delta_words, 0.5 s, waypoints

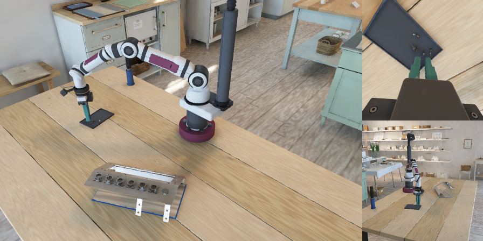R -455 812 1137, 0 100 -1, 10 -1 -99, 9. Camera 850, 0 59 81, 100 0 0

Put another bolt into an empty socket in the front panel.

R left 1 down 25 cw 4 open 1
